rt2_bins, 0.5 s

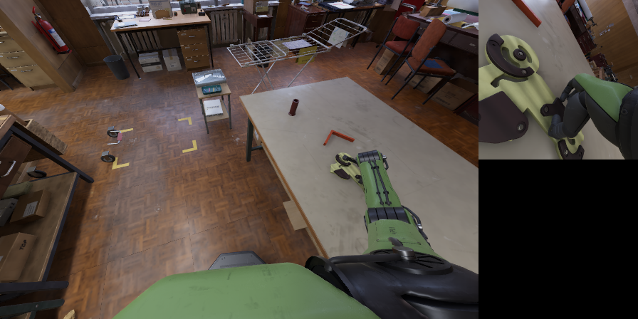R 445 -645 769, -27 -16 -95, 49 -87 1, 19, tips 17 23 107, 17 70 107, 6 45 63, -10 43 56. Base. Head -5 54. Camera 122 -7 1448, 59 -5 -81, -9 -100 0

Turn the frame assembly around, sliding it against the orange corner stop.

0 143 126 128 123 137 167 244 128 128 128 128 128 128 128 128 128 128 128 128 128 128 128 128 128
